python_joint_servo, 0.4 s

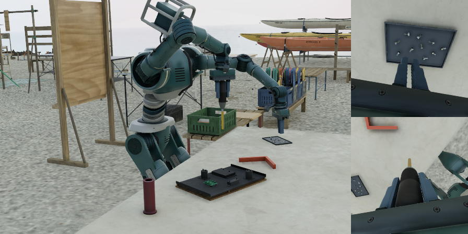R joints 128 23 -113 117 -60 71 127, 343 -52 1055, 0 0 -100, -71 -70 0, 36. L joints 88 43 -117 76 -87 60 -109, 536 302 818, 6 2 -100, -60 80 -2, 9. Torso joints 404. Base. Camera 1062 -1981 1379, -44 88 -20, 90 44 -3
right.servo_j([2.233, 0.406, -1.966, 2.050, -1.055, 1.231, 2.216])
right.gripper.move(0.036)
left.servo_j([1.540, 0.743, -2.039, 1.333, -1.521, 1.055, -1.898])
left.gripper.move(0.009)
torso.move(0.404)
base.move(0.000, 0.000, 0.000)

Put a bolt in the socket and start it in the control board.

right.servo_j([2.229, 0.405, -1.966, 2.051, -1.060, 1.230, 2.220])
right.gripper.move(0.000)
left.servo_j([1.522, 0.715, -2.078, 1.308, -1.516, 0.999, -2.254])
left.gripper.move(0.010)
torso.move(0.406)
